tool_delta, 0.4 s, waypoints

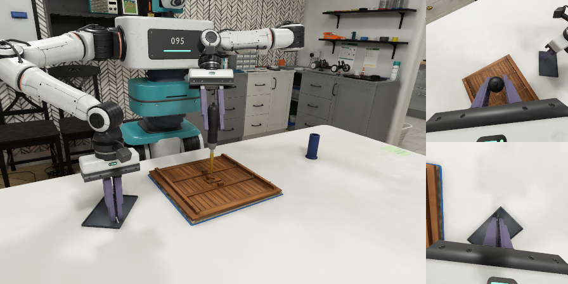R -235 442 633, 0 100 0, -84 0 -54, 6. L 10 252 802, 9 87 -48, -98 0 -18, 34. Base. Camera 457, 1 35 94, 100 -3 0

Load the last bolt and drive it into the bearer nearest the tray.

R495503495500500500494 L500500499500500500466
